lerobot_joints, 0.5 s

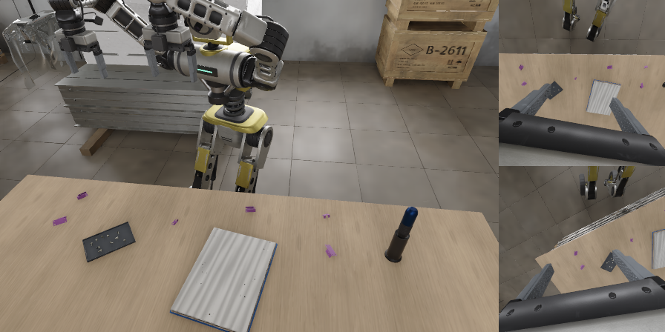R joints -25 146 47 86 -41 98 -153, 411 -222 1198, 0 0 -100, -14 99 0, 110. L joints 133 26 -88 79 -53 115 -109, 386 115 1242, 0 0 -100, -15 99 0, 110. Torso joints 375. Base. Camera 998 708 1590, -66 -40 -63, -49 87 -3
{"right_j1.pos": -25.3, "right_j2.pos": 146.4, "right_j3.pos": 47.4, "right_j4.pos": 86.1, "right_j5.pos": -41.1, "right_j6.pos": 97.5, "right_j7.pos": -152.9, "right_grip.pos": 100, "left_j1.pos": 132.7, "left_j2.pos": 25.8, "left_j3.pos": -88.3, "left_j4.pos": 78.9, "left_j5.pos": -53.4, "left_j6.pos": 115.3, "left_j7.pos": -109.4, "left_grip.pos": 100, "t1.pos": 375.0, "forward.pos": 0.0, "left.pos": 0.0, "turn_left.pos": 0.0}

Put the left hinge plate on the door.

{"right_j1.pos": -23.0, "right_j2.pos": 143.9, "right_j3.pos": 45.4, "right_j4.pos": 88.3, "right_j5.pos": -41.5, "right_j6.pos": 97.7, "right_j7.pos": -151.7, "right_grip.pos": 100, "left_j1.pos": 131.9, "left_j2.pos": 23.3, "left_j3.pos": -87.8, "left_j4.pos": 76.9, "left_j5.pos": -54.0, "left_j6.pos": 115.0, "left_j7.pos": -111.3, "left_grip.pos": 100, "t1.pos": 375.2, "forward.pos": 25.1, "left.pos": 2.6, "turn_left.pos": 13.4}
